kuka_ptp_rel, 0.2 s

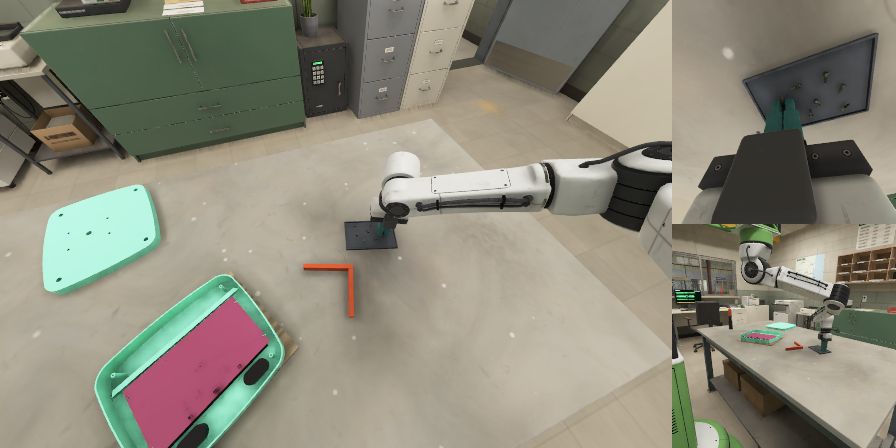R joints 57 76 -118 106 68 -68 -98, 801 -83 776, 0 0 -100, 43 90 0, 6. Torso joints 437. Base. Head -20 56. Camera 509 171 1346, 52 -19 -83, -34 -94 0

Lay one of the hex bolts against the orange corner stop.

PTP_REL {A1 0.68, A2 1.28, A3 1.64, A4 2.61, A5 1.07, A6 -1.90, A7 3.33}
GRIP(0.0)
